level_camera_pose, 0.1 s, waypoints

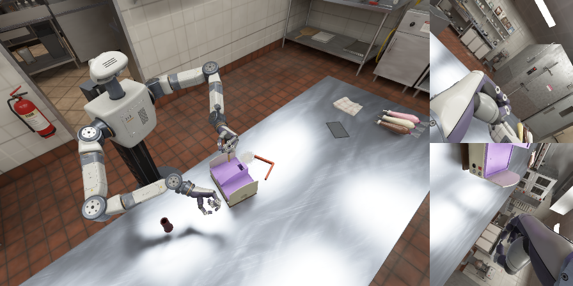R -58 867 361, 42 39 -82, 84 16 51, 4, tips 18 33 107, 18 61 108, 6 44 74, -10 40 65, -22 39 60. L -5 694 570, -35 -1 -94, -94 4 35, 0, tips 18 -29 123, 22 -41 122, 5 -41 122, -10 -38 74, -22 -37 73. Base. Camera 1075, -5 75 66, 100 7 0
R485717340542539418584516551004t500500500i500500500m500500500r500500500l500500500 L499673392465499406406504535000t500500500i500500500m500500500r500500500l500500500 B500500500

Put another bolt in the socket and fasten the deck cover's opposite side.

R491722340539552424586509550004l501500499 L498675382465500406406504535000t501497499i498503498r500499492l500498487
